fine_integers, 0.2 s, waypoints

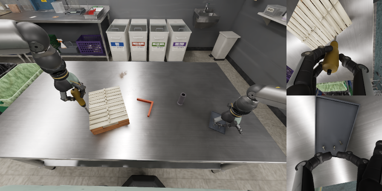R 474 -488 29, 0 0 -100, -24 -97 0, 10, tips 0 -15 129, 23 102 129, 0 13 130, -23 102 129. L 505 353 264, 13 9 -99, -90 43 -7, 30, tips 0 19 144, 23 -13 144, 0 -29 146, -23 -14 145. Base. Camera 134 2 696, 66 1 -75, 2 -100 0
47362,-48836,2949,-31146,3801,20,1037,0,-1493,12895,2303,10218,12950,0,1314,13047,-2303,10231,12918,50530,35284,26424,-16009,25206,155,2987,0,1889,14371,2303,-1257,14397,0,-2868,14609,-2303,-1386,14501,0,0,0

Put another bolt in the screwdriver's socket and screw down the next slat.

47301,-48843,2980,-31132,3800,10,1048,0,-1482,12900,2303,10182,12961,0,1312,13043,-2303,10232,12909,50634,35565,26532,-16078,25244,21,1530,0,-720,13147,2303,-655,14197,0,412,13309,-2303,-721,14198,-5,-2,-2
